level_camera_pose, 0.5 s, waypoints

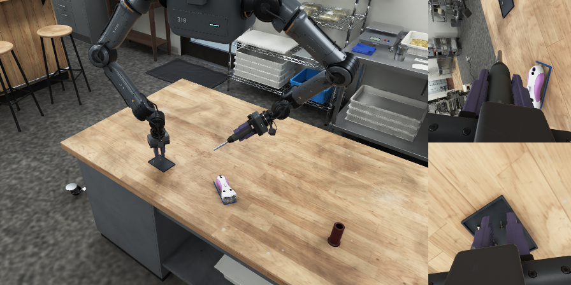R -247 1045 1314, -3 100 5, 90 0 44, 22. L 126 860 1230, -84 52 -17, 52 85 3, 32. Base. Camera 1077, 1 59 81, 100 -2 0
R438761579497600505590500544022 L531715557416552483552585503032 B500500500

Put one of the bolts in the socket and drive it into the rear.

R438764579497600505590500544009 L531715557416552483552585503022
